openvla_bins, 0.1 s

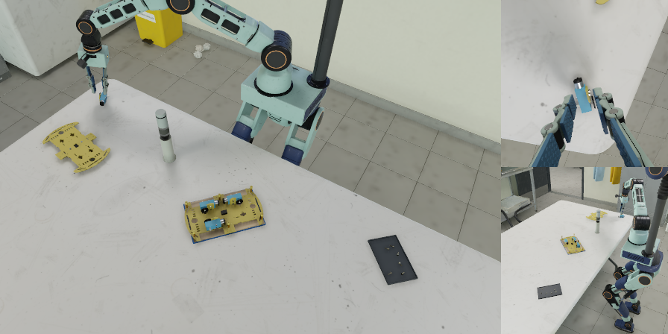R -600 -313 1517, -17 64 75, -99 -8 -15, 30. Base. Camera 1830, 3 -63 -77

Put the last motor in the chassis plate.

127 128 129 128 127 128 56 128 128 128
